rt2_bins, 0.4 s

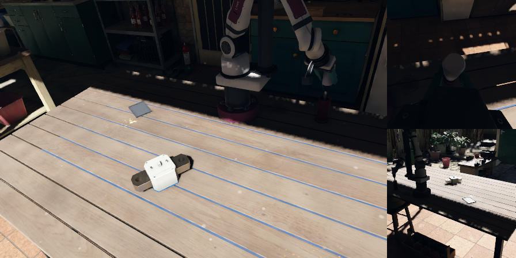R -60 316 170, -62 16 -77, 26 97 0, 33. Camera 872 454 650, -63 -51 -59, -54 83 -14

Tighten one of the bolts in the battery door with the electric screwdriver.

0 129 128 175 128 128 128 255
